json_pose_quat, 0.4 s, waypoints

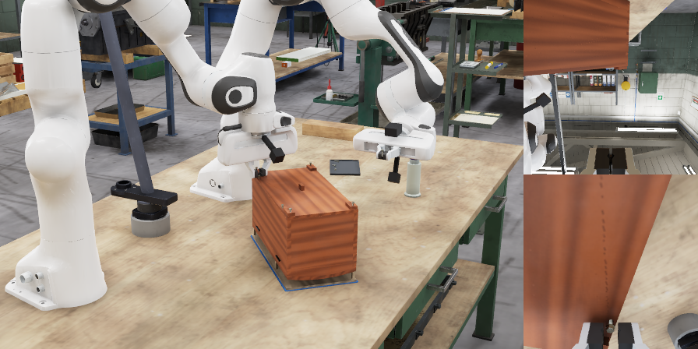R 290 56 189, 1 2 -100, -54 -84 -2, 11. L 545 225 221, -3 -99 -15, 100 -3 0, 2. Camera 1131 -1455 757, -46 83 -32, 88 48 -1
{"right": {"position": [0.290, 0.056, 0.189], "rotation": [0.009, -0.960, 0.281, -0.001], "gripper": 0.011}, "left": {"position": [0.545, 0.225, 0.221], "rotation": [0.454, 0.545, 0.528, -0.468], "gripper": 0.002}}

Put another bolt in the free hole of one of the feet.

{"right": {"position": [0.317, 0.062, 0.222], "rotation": [0.008, -0.990, 0.144, 0.000]}, "left": {"gripper": 0.000}}
